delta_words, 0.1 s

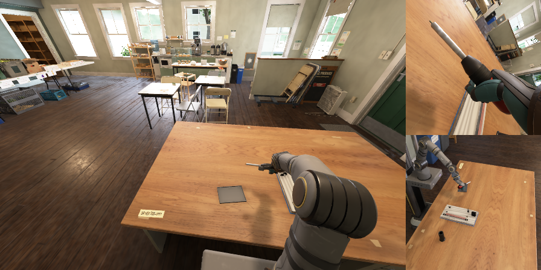R 372 590 443, 17 97 -15, 36 8 93, 0, tips 30 55 85, 17 30 60, 4 29 59. Base. Camera 732, 0 59 80, 100 0 0

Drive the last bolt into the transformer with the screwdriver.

R right 49 up 22 away 41 tipaway 8 ccw 14 tipright 13t498506496i502507485m500511487 B500500500
